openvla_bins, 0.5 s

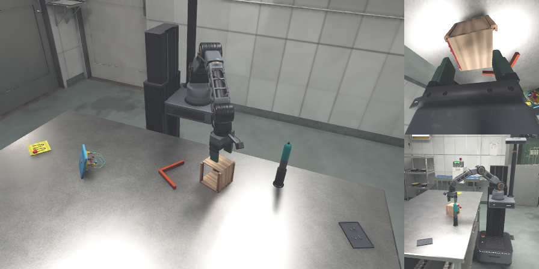R 79 79 1206, -1 85 53, -67 39 -63, 77. Base. Camera 872, 5 -84 -54

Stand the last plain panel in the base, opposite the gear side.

121 109 131 122 195 106 68 128 128 128
